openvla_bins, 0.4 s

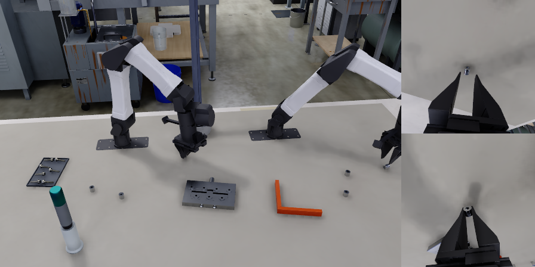R -62 77 1327, 12 86 50, 64 -45 62, 15. L 641 86 1246, 11 78 61, -40 -53 75, 31. Camera 847, -1 -81 -58

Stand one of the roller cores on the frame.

137 116 115 127 130 125 38 128 128 128 128 128 128 105
